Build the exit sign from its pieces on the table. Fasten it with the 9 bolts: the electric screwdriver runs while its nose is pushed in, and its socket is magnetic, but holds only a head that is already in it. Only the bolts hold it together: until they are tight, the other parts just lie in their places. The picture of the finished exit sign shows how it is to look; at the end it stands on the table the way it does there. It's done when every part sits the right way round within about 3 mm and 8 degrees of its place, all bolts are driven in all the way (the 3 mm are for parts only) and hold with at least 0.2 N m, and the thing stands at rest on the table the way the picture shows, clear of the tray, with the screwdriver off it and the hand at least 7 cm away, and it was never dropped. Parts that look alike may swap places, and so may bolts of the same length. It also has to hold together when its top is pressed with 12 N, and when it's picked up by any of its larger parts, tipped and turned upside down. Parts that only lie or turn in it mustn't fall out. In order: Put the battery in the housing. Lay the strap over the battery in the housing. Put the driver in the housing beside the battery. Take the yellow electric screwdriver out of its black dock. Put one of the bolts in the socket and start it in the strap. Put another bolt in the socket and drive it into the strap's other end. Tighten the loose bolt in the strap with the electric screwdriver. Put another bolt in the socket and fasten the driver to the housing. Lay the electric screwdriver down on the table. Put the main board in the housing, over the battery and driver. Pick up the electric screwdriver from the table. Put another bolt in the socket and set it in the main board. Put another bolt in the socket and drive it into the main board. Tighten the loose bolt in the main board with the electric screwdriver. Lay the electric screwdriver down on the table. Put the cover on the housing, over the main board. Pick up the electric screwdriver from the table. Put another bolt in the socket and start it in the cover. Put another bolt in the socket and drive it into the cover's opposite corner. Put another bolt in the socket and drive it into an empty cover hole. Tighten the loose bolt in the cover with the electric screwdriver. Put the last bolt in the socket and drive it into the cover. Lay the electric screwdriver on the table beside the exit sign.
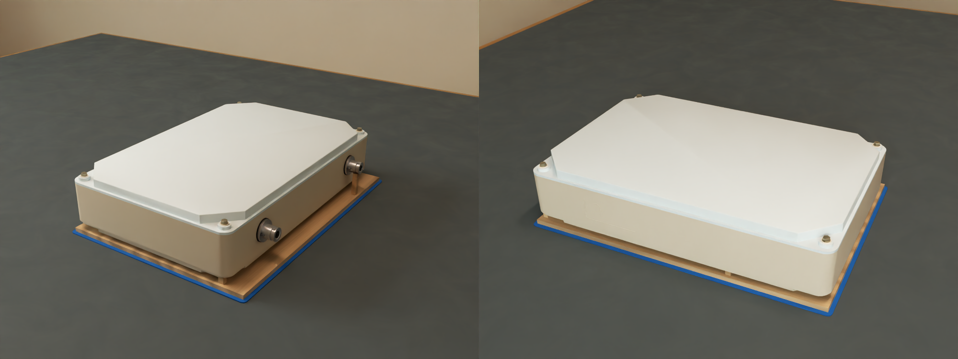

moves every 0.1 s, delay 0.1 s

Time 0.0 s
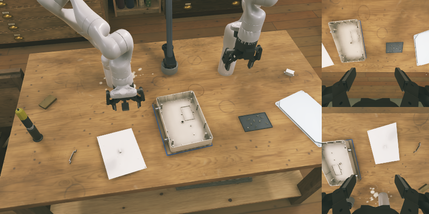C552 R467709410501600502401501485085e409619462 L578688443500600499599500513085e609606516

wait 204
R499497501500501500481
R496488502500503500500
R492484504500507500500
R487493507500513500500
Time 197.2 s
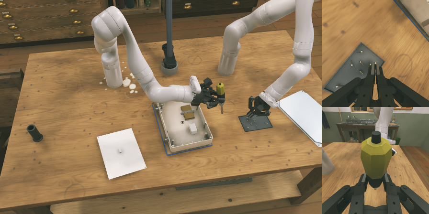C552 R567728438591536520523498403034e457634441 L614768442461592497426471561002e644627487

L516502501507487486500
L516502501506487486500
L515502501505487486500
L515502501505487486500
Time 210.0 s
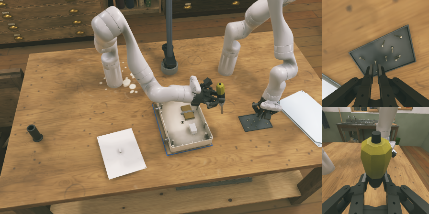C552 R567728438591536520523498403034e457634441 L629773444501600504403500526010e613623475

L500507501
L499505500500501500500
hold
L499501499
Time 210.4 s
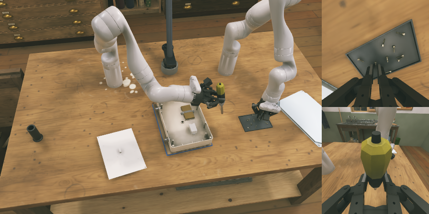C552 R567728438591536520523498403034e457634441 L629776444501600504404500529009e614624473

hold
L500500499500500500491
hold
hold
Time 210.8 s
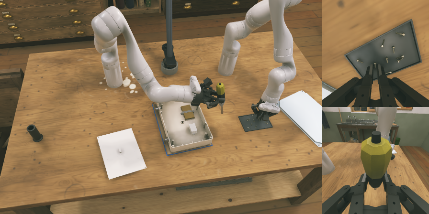C552 R567728438591536520523498403034e457634441 L629777444501600504404500529009e614625473

hold
hold
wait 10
R500494500 L498494501500501501500
R500487500 L495486501500503503500
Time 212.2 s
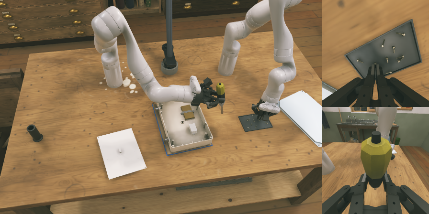C552 R567728438591536520523498403034e457634441 L629776444501600504404499529002e614625473

R499488500500500499500 L490484499498506507500
R497498500500500497500 L486489498497510511500
R497507500 L483495498497513513500
R500509499500500498500 L482498497496513514500
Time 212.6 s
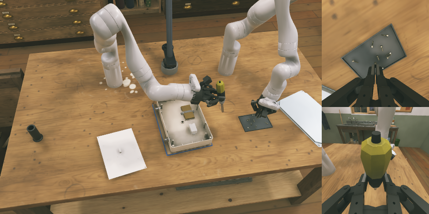C552 R566726438592534520522497403034e456632442 L624771444490600502409490540002e619621479

R502507500 L481500498495513515500
R502506500 L481498497494513515500e536509509
R501504500 L481498497494513514500
R500503500 L481499498493513514500
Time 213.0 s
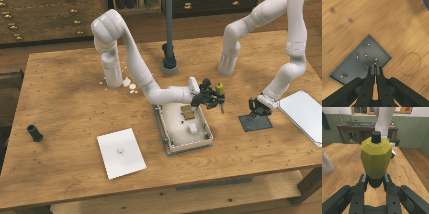C552 R567729438592533520522497403034e457635439 L616770442471596499422477558002e634624483

R500501500 L480500499493512514500
L480499498492512514500
L480499498491512513500
L481499499490511513500
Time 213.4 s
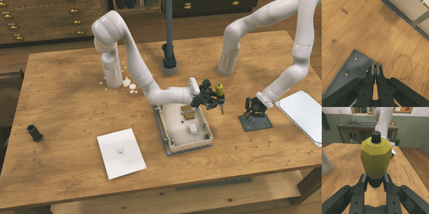C552 R567730438592533520522497403034e457636438 L607770441453588496439471574002e648630486

L481499500490511514500
L482499500490511514500
L482499499490510513500
L482498498489509512500
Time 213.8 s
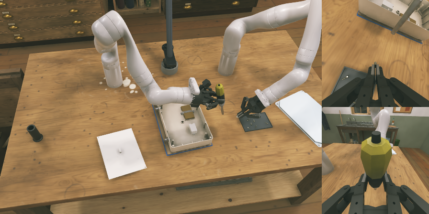C552 R567730438592533520522497403034e457636438 L599769441437577493458473587002e664640490

L481498497488509512500
L481498497487509513500
L480498498487508513500
L481498498487507512500
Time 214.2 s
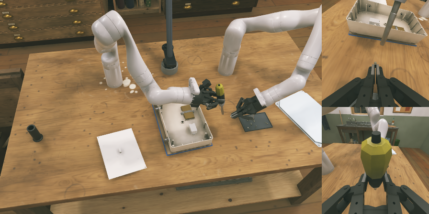C552 R567730438592533520522497403034e457636438 L591768440423563490474484595002e678655493

L482498498488507511500
L486499498490505509500
L490499499493504507500
L493499499495502504500
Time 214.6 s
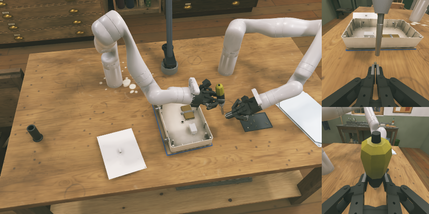C552 R567730438592533520522497403034e457636438 L583767439414549488485497599002e689673495

L495499499497501503500
L497499500498501502500
L499500500
L500499500
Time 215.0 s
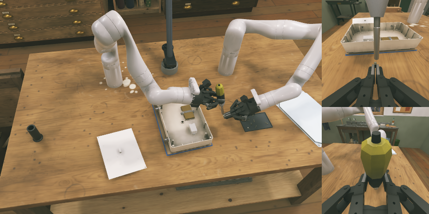C552 R567730438592533520522497403034e457636438 L582767439412545488487501599002e691679496

L499500500
L500499500
L500500500
hold
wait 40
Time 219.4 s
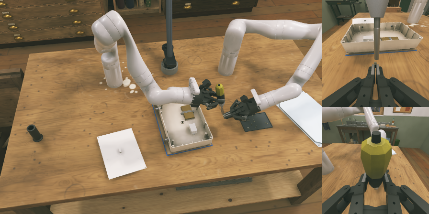C552 R567730438592533520522497403034e457636438 L581767439412545488487500599002e691679496

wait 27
R501501499
R502503499
R503505499
R503505500
R503503500
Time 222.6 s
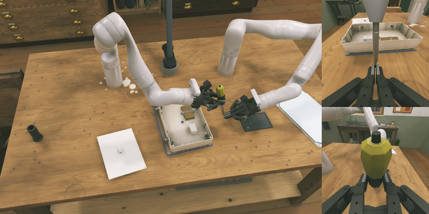C552 R568731438592533520522497403034e458637437 L581767439412545488487500599002e691679496

R502500501
R500499501
R497500500
R498500499501500499500
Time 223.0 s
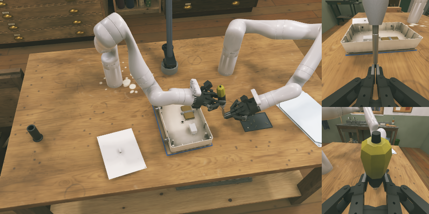C552 R568732438592534520522496403034e459638437 L582767439412546488487500599002e691679496

R502500499
R501499499
R498499500
R498500499
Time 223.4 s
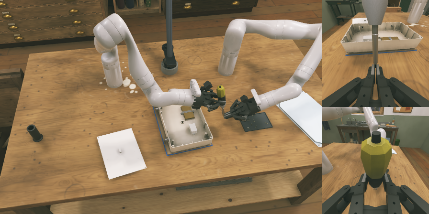C552 R568732438592533520523497403034e458638437 L582767439412545488487500599002e691679496

R502499499
R502499499
R498500499
hold
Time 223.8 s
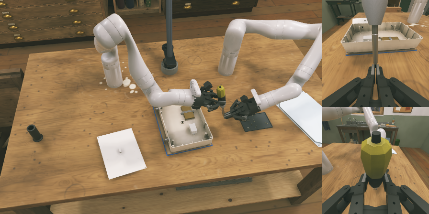C552 R568732438592533520523497403034e458638436 L582767439412546488487500599002e691679496

R499500498
hold
hold
R500500500
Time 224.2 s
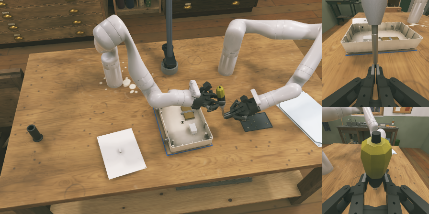C552 R568732437592533521523498403034e458639436 L581767439412546488487500599002e691679496

hold
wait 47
R499500500
R498500501
hold
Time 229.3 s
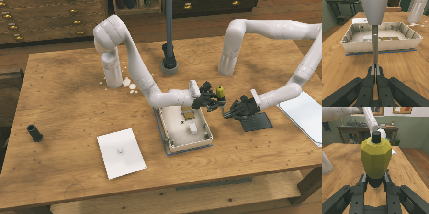C552 R568732437592532520522497403034e458639436 L581767439412546488487500599002e691679496

R499500501
hold
hold
hold
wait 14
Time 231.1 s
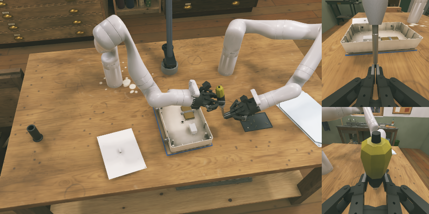C552 R568732438593532520522497403033e458639436 L581767439412546488487500599002e691679496

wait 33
R501501500
R502504499
R503505499
R502506500
R501505500
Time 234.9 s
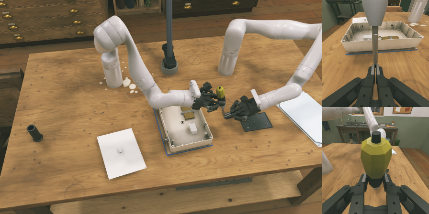C552 R568733437592532520522497403033e458639435 L582767439412546488487500599002e691679496

hold
R500502500
R499500500
R499498500
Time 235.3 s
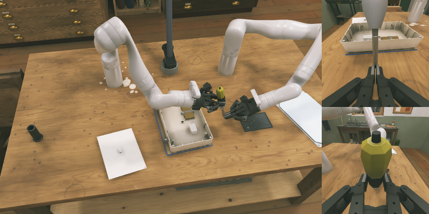C552 R568733438592532521523497403033e459640435 L582767439412546488487500599002e691679496

hold
L500499500
hold
R501500500
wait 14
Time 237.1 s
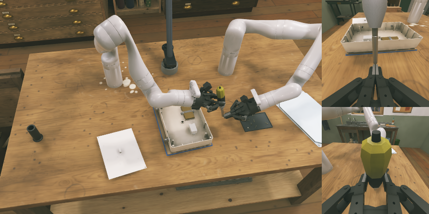C552 R568733438592533520522497403033e458639436 L582767439412546488487500599000e691679496

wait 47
L499500500500500500514
L499500500500500500507
hold
hold
hold
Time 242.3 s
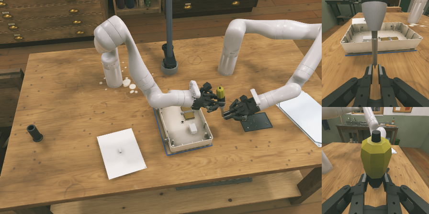C552 R568734438592533520522497403033e459639435 L581766439412546488487500599013e691679496

hold
R499498500 L502500500500500500497
R496490500 L509497500501499499506
R490481501500500501500 L517495501503498498500
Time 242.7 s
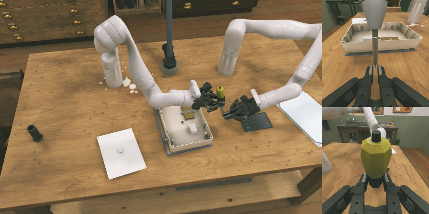C552 R568733438592533520522497403033e459639436 L582766439412546488487500599009e691679496

R475479506499500504500 L521495501508496495500
R459484512499500507500 L518497502512495492500
R449489514499500508500 L515498502514493490500
R448491516499499508500 L513500503514492490500
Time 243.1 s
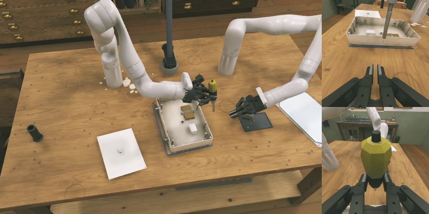C552 R555725441590540519522498402033e451629445 L590765439417555489480489597009e687668498

R447494516499499509500 L512502502514492489500
R447497514499500509500 L512502502513491489500
R455509511499499507500 L512501502512491489500
R467523509499499506500 L513501502512490489500
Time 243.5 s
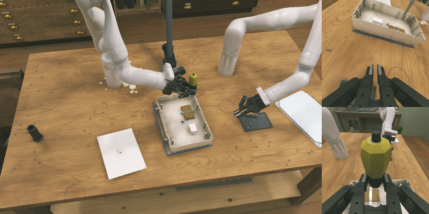C552 R533723447584551518522499403033e441616461 L596766441428569491464474590009e676651494

R481527505 L512501501512490489500
R493522502 L513501501512489489500
R499514500 L512501500511489489500
R500509500 L512500500510488489500
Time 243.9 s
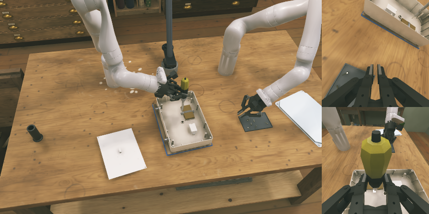C552 R526733449582554519523499403033e439618458 L601766441441580494446466577009e662637491

R500505501 L512500501510488489500
R500503501 L513499501509488488500
R500501501 L513500501509488488500
L513500501508488488500
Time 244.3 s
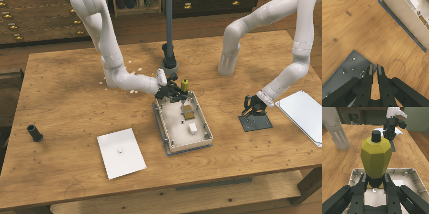C552 R526736449582555519523499403033e440620455 L607766442455589496428467561009e647628488

L512501502507487488500
L511501502507487488500
R500499500500500500500 L512501502507486488500
L513500501506486488500
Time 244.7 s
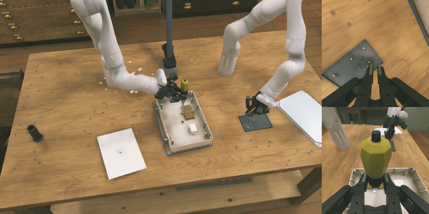C552 R526736450582555519523499403033e440620454 L612767443471596499413474542009e633622485

L512500502505487487500
L511502502505487487500
L511502501504486487500
L512503501503486488500
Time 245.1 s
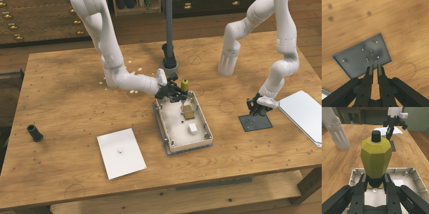C552 R526736450581555519523499403033e440620455 L618767443488599502403488522009e618619483

L509507501502490490500
L505512501502495494500
L501511501502498497500
L500505500
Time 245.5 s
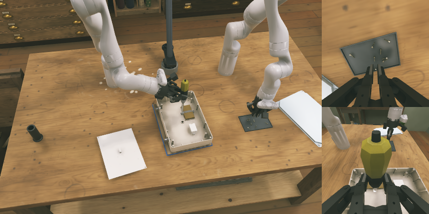C552 R526736450582555519523499403033e440620455 L621770444499600505400498509009e609620478

hold
hold
hold
hold
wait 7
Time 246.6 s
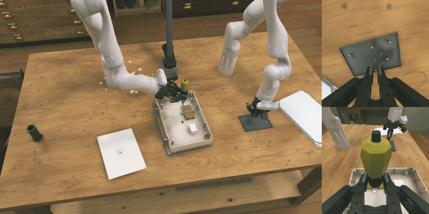C552 R526736450582555519523499403033e440620455 L621771444500600505400499509009e608621477

hold
hold
hold
hold
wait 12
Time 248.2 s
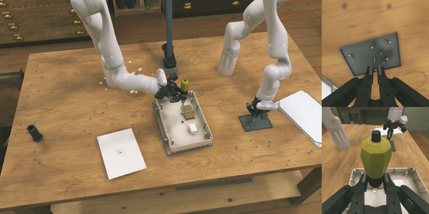C552 R526736450582555519523499403033e440620455 L621771444500600505400499509009e608621477

hold
hold
hold
hold
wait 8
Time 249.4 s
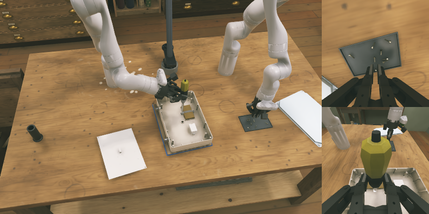C552 R526736450582555519523499403033e440620455 L621771444500600505400499509009e608621477

hold
hold
hold
hold
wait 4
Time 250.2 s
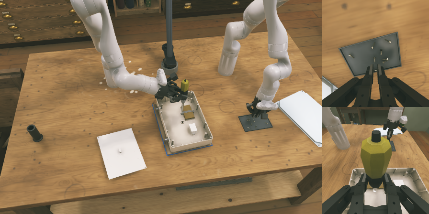C552 R526736450582555519523499403033e440620455 L621771444500600505400499509009e608621477

hold
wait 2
R500500500 L500502500500499500500
R499503501 L501507500500497500500
R499506501 L501512500500496500500
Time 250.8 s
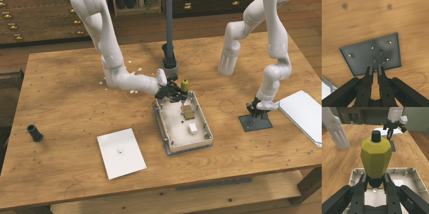C552 R526736450582555519523499403033e440620455 L621771444500600505400499507009e608621477

R499507501 L500512499500497500500
R500505500 L500509499499498500500
L500506499
R500503500 L501504500
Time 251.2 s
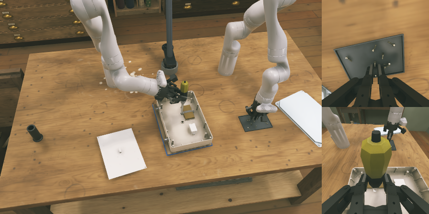C552 R526738450582555519523499403033e440622452 L621776444499600504400499503009e609624473

hold
L500502501
L500501500
hold
L500501500501500500495
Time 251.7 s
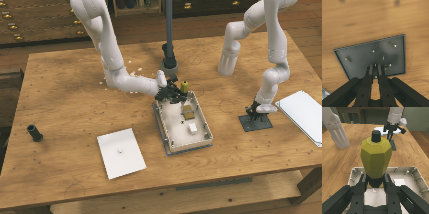C552 R526738450582555519523499403033e440622452 L622777444499600504400499503009e609624472

L500501500501500500495
L500501500500500500495
hold
hold
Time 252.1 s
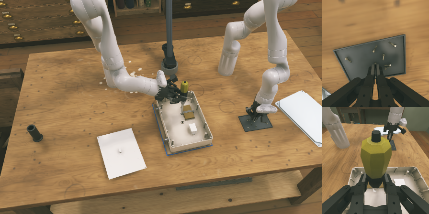C552 R526738450582555519523499403033e440622452 L622777444499600504400499503002e609625472

hold
hold
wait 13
R499500500 L500501500500500500506
R499497501
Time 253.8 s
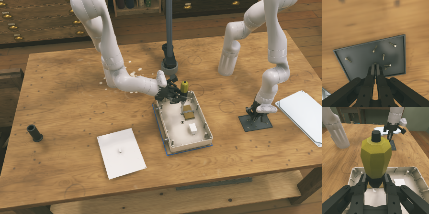C552 R526738450582555519523499403033e440622452 L622777444499600504400499503002e609625472

L500501500500500500504
R499500501
R500501501 L500501500500500500494
R500502501 L500501500500500500495
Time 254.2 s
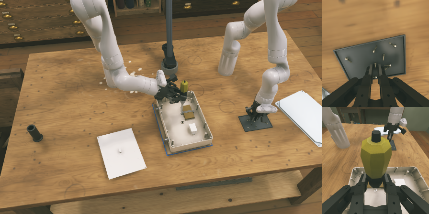C552 R526738450582555519523499403033e440621452 L622777443499600504400499503003e609624472

L500498500
hold
R500502500 L500501500
hold
